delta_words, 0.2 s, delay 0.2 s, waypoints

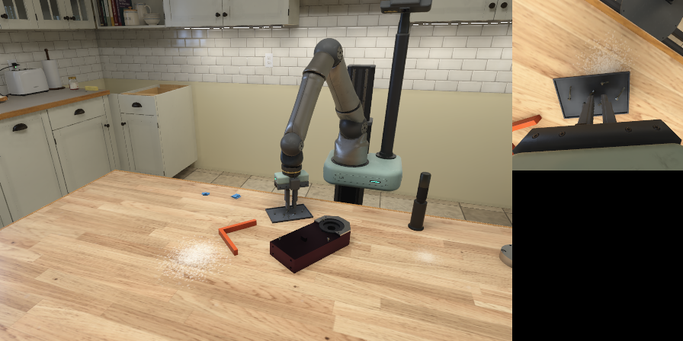R 114 574 1062, 1 100 -2, 98 0 22, 13. Base. Camera 608, -1 38 92, 100 2 0

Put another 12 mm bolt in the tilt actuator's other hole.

R right 12 up 6 near 6 tipnear 2 cw 36 B500500500
